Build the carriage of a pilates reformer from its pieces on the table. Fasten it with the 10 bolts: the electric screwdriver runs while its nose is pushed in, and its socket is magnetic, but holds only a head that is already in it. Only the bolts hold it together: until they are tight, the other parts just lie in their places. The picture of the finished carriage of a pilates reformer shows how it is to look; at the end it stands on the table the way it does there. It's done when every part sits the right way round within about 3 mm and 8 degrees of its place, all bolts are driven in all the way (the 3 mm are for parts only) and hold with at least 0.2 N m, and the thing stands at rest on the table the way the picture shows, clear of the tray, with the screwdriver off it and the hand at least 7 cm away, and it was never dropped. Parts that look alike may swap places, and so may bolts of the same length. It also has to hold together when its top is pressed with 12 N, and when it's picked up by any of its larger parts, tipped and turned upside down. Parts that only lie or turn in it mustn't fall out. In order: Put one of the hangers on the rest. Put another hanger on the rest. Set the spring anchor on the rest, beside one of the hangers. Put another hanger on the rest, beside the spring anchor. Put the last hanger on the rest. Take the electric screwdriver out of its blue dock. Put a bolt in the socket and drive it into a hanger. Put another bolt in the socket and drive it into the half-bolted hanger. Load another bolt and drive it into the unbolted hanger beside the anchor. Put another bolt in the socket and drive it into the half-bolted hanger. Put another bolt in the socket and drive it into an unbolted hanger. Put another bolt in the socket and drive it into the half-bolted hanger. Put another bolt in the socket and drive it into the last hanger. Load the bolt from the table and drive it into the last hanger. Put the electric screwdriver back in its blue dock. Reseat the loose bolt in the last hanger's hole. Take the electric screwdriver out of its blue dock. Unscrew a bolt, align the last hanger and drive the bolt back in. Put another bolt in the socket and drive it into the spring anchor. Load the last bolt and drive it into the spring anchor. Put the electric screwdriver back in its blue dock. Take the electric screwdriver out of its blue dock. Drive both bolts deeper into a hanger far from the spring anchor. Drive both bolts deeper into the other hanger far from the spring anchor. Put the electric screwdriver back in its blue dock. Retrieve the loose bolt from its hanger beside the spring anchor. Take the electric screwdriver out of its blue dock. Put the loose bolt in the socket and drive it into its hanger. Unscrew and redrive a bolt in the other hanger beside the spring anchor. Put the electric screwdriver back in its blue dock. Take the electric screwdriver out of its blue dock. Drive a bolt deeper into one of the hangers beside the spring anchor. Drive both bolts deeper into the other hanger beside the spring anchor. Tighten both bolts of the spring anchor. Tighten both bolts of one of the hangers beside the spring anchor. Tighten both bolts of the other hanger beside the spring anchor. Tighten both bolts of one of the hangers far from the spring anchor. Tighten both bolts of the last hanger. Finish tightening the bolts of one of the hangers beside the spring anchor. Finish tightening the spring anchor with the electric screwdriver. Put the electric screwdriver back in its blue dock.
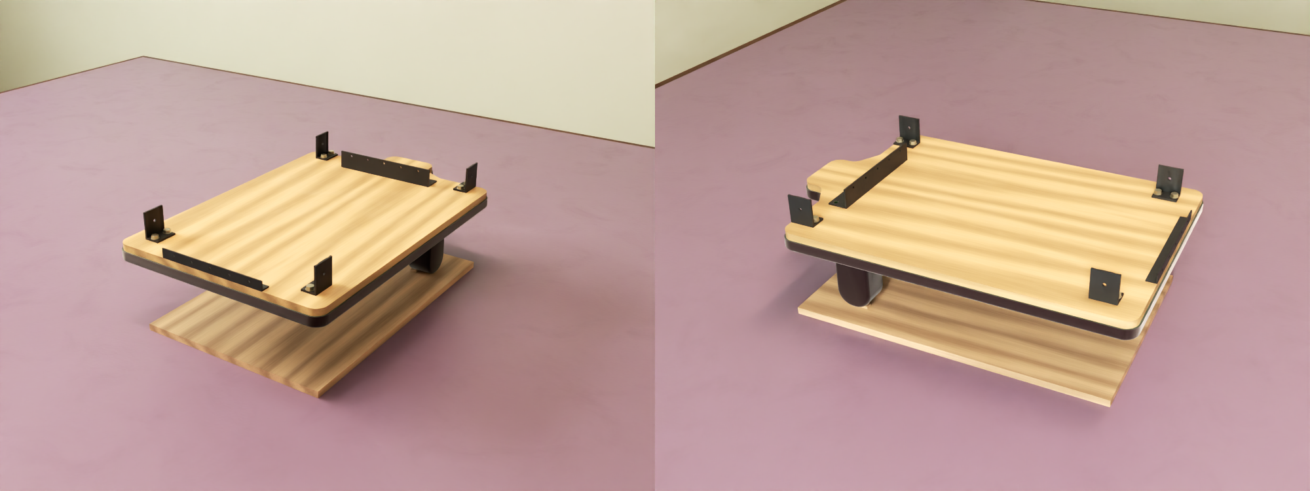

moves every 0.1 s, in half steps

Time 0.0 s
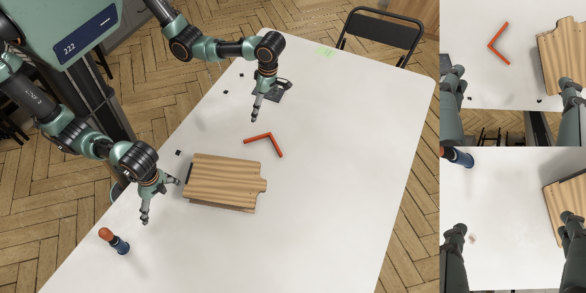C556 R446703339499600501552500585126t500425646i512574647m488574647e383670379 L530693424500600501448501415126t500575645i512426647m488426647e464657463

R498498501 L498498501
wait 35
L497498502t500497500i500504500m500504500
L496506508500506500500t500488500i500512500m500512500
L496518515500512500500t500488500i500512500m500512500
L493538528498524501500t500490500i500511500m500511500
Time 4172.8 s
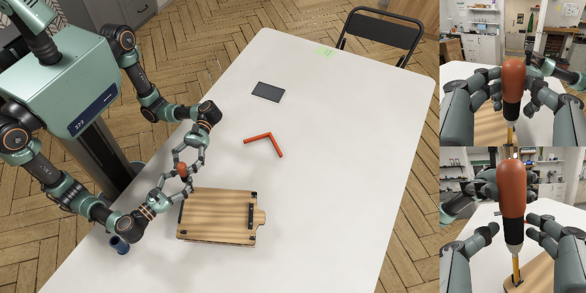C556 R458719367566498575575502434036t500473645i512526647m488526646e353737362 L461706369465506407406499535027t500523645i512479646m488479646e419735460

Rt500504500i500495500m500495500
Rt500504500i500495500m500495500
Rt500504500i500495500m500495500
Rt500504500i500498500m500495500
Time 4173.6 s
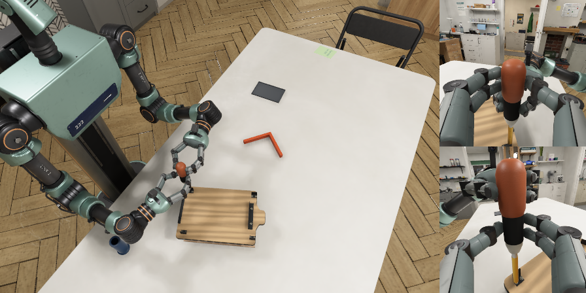C556 R458719367566498575575502434024t500480645i512521646m488521646e352737361 L461706369465506407407499536027t500523645i512479646m488479646e418735459

hold
Rt500530483i500472488m500472488
hold
Rt500530484
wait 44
R500498503 L500498503
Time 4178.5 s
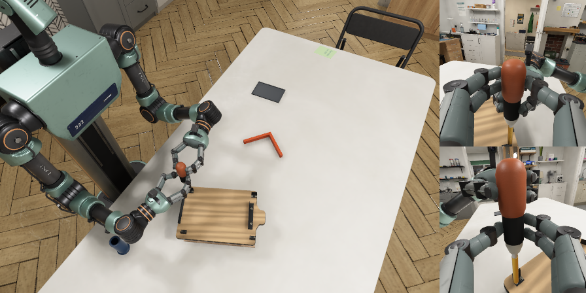C556 R458719367566498575575502434023t500481644i512521646m488520646e352737362 L461706369465506407406499535027t500523645i512479646m488479646e418735459

R501500504
L500498503
R498502501 L500498503
R497502502 L497500502
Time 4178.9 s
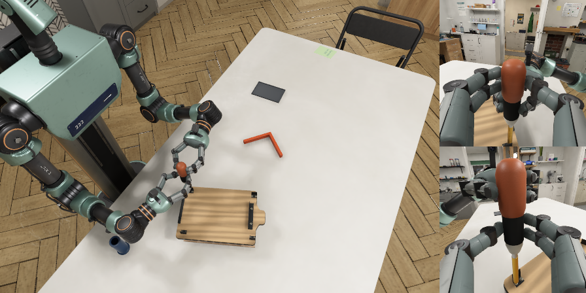C556 R459719367566498575575502434023t500481644i512521646m488520646e353737362 L461707369465506407406499535027t500523645i512479646m488479646e418735460

R497504502 L497502502t500468484
L498502501
R498502501
R498502501 L498500501
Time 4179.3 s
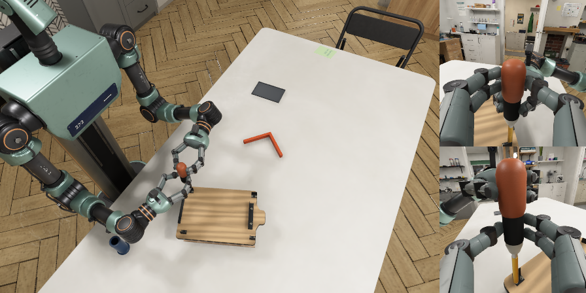C556 R459720367566498575575502434023t500481644i512521646m488520646e352737362 L461707369465506407406499535027t500523645i512479646m488479646e418735460

R498502501 L498502501
R498502501 L497502502
R498502501 L498502501
R498506501 L498506501
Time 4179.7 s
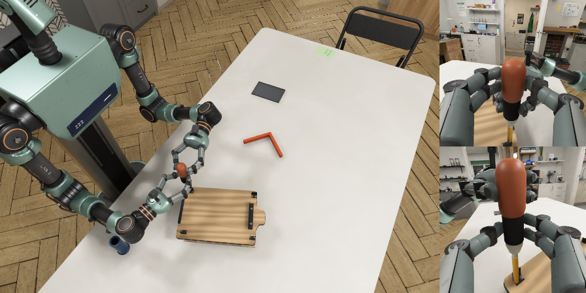C556 R459721367566498575575501434023t500481644i512520646m488520646e352737362 L461708369465506407406499535027t500523645i512479646m488479646e417735460

R500510500 L500510500
R498512501 L498512501
R498512501 L498512501
R498508501
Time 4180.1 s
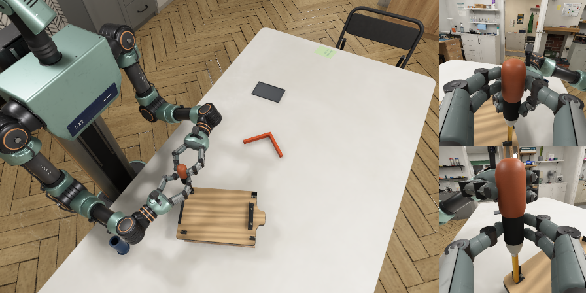C556 R459723367566498575575501434023t500481644i512520646m488520646e352737362 L461710369465506407406499535027t500523645i512479646m488479646e417735461

hold
hold
hold
L498502501
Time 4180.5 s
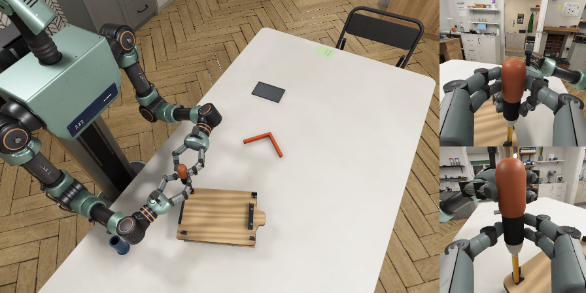C556 R459723367566498575575501434023t500481644i512520646m488520646e352737363 L461710369465506407406499535027t500523645i512479646m488479646e417735461

hold
R498498501 L498496501
R498494501 L498492501
R498492501 L498490501
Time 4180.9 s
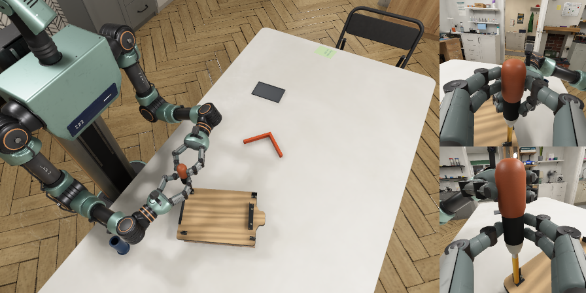C556 R459723367566498575575502434023t500481644i512520646m488520646e352737362 L461710369465506407406499535027t500523645i512479646m488479646e417735461

R497492502 L498492501
R497492502
hold
hold
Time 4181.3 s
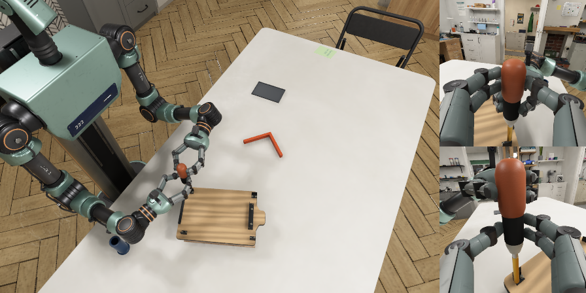C556 R459722367566498575575502434023t500481644i512520646m488521646e352737362 L461709369465506407406499535027t500523645i512479646m488479646e417735460

R497498502500500500500
hold
hold
R498498501
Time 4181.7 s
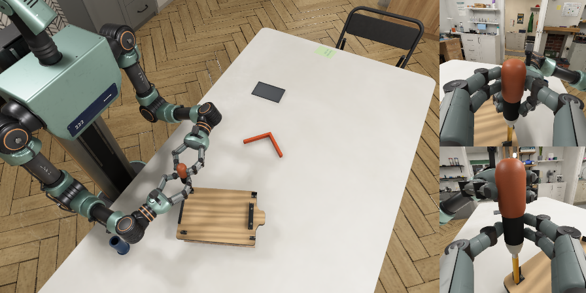C556 R459722367566498575575502434023t500481644i512520646m488521646e352737363 L461709369465506407406499535027t500523645i512479646m488479646e417735460

hold
R498498501500496500500t500517493i500484495m500484495 L498498501500498500500
R498498501500490500500t500502500i500498500m500498500 L497496502500492500500
R500496500500488500500t500499500i500501500m500501500 L497496502500488500500
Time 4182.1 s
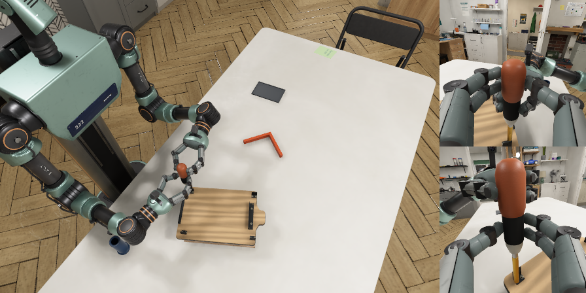C556 R459722367563498577577502437025t500479645i512521647m488522647e353737361 L461709370468506405405499532027t500523645i512479646m488479646e416736461

R498496501t500498500i500502500m500502500 L497496502
Rt500497499i500503499m500503499
Rt500493500i500507500m500507500 L497494502
R500496503t500492500i500507500m500507500
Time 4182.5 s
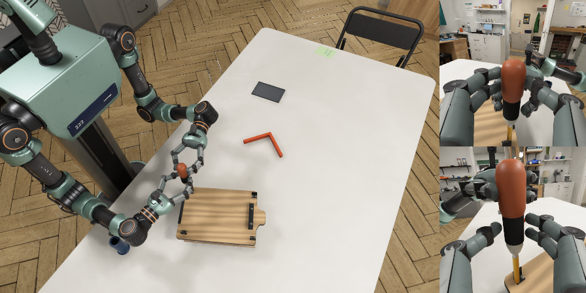C556 R459721367562498579579502438035t500474645i512526646m488526646e355736360 L461709370470506405405499530027t500523645i512479646m488479646e414736461

R498496501m500505500 L498494501
Rt500496501i500502500
R497494502 L497492502
R497494502 L497490502
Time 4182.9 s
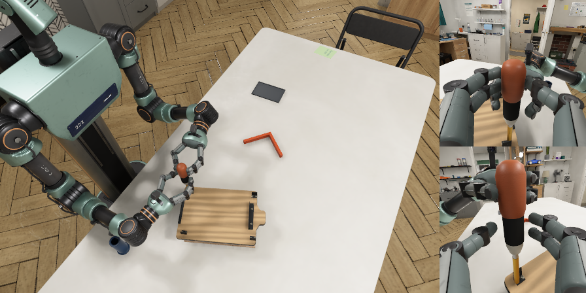C556 R459721367562498579579502438044t500469646i512530647m488530646e355736360 L461708370470506405405499530027t500523645i512479646m488479646e414736461

R498492501 L498490501
R498494501 L500494500500502500500
R498492501500504500500 L500494500500504500500
R497494502500508500500 L500492503500506500500
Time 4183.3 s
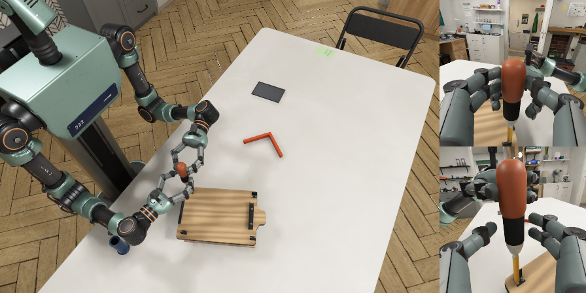C556 R459720367563498578578502437044t500469646i512530647m488530646e355736361 L461707369468506405405499532027t500523645i512479646m488479646e415736461

R497492502499510498500 L500490503500508500500
L498492504500508500500
R498494501500504500500 L498494501
hold
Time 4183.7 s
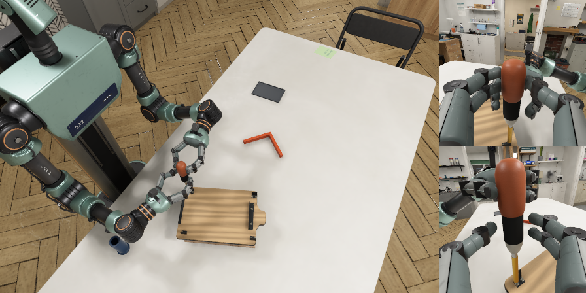C556 R459719367566498575575501434044t500469646i512530647m488530646e353737362 L461706370464506407407499536027t500523645i512479646m488479646e418735460

hold
hold
hold
hold
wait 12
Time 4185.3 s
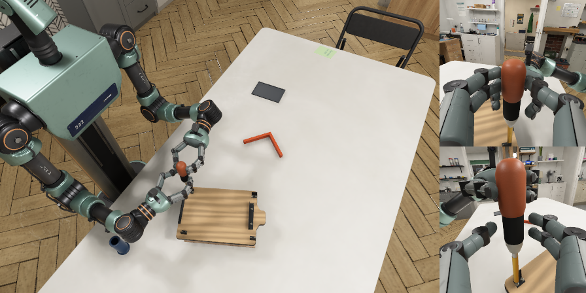C556 R459719367566498575575501434044t500469646i512530647m488530646e352737362 L461706370465506407407499535027t500523645i512479646m488479646e418735460

hold
hold
hold
hold
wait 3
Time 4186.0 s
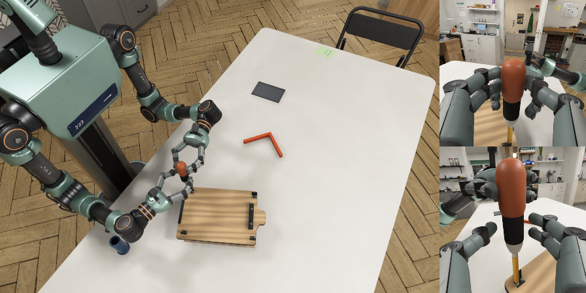C556 R459719367566498575575501434044t500469646i512530647m488530646e352737362 L461706370465506407407499535027t500523645i512479646m488479646e418735460

hold
hold
hold
hold
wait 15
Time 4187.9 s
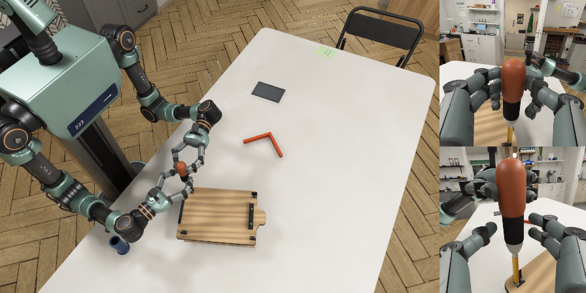C556 R459719367566498575575501434044t500469646i512530647m488530646e352737362 L461706370465506407407499535027t500523645i512479646m488479646e418735460

hold
hold
hold
hold
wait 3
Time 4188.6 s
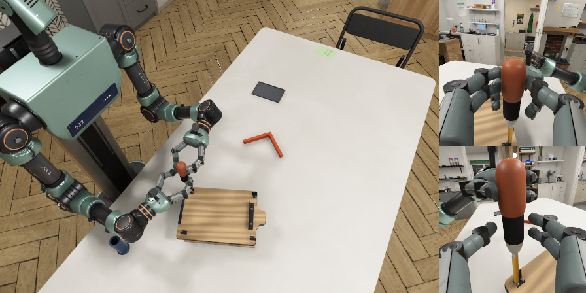C556 R459719367566498575575501434044t500469646i512530647m488530646e352737362 L461706370465506407407499535027t500523645i512479646m488479646e418735460

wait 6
R497496500
Rt500505500i500495500m500495500
R499498498497500500500 L497498500
R499502498t500505500i500495500 L498500497
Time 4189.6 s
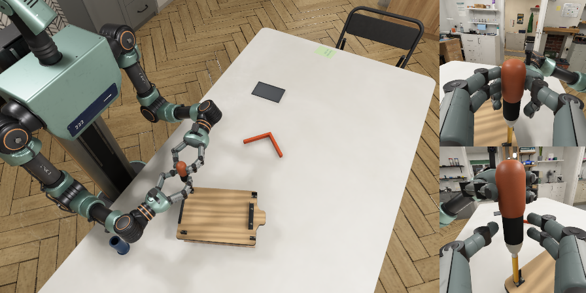C556 R459719367566499575575501434037t500472646i512527646m488527646e352737362 L461706370465506407406499535027t500523645i512479646m488479646e418735460

R499502498t500505500i500495500m500495500
Rt500505500i500495500m500496500
Rt500505500i500495500m500496500
R498496501t500505500i500495500m500496500
